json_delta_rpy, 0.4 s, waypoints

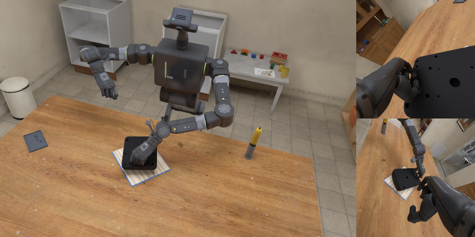R 379 -270 294, 0 0 -100, 50 87 0, 31, tips 16 16 107, 16 78 108, 6 44 74, -10 40 66, -22 39 60. L 571 -38 79, 7 -7 -100, -78 62 -10, 0, tips 17 -36 106, 19 -54 108, 7 -45 63, -10 -43 56, -22 -42 51. Base. Camera 1379 324 1126, -75 -17 -65, -28 96 7

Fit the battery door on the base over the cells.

{"right": {"position": {"x": 0.1, "y": -0.1, "z": -0.1}, "rotation": {"roll": -0.1, "pitch": 0.0, "yaw": 0.0}, "thumb": {"thumb_x": -0.1, "thumb_y": 0.4, "thumb_z": -0.1}, "index": {"index_x": 0.0, "index_y": -0.4, "index_z": 0.0}, "middle": {"middle_x": 0.0, "middle_y": 0.1, "middle_z": -0.5}, "ring": {"ring_x": 0.0, "ring_y": 0.1, "ring_z": -0.1}, "little": {"little_x": 0.2, "little_y": 0.0, "little_z": 0.2}}, "left": {"position": {"x": -0.2, "y": 1.7, "z": -0.2}, "rotation": {"roll": 1.3, "pitch": 0.1, "yaw": 0.0}, "thumb": {"thumb_x": 0.9, "thumb_y": -5.0, "thumb_z": -2.1}, "index": {"index_x": 1.2, "index_y": 5.8, "index_z": -4.1}, "middle": {"middle_x": 0.0, "middle_y": 0.5, "middle_z": 0.4}, "ring": {"ring_x": -0.2, "ring_y": -0.3, "ring_z": -0.2}, "little": {"little_x": 0.5, "little_y": 0.3, "little_z": 0.3}}}
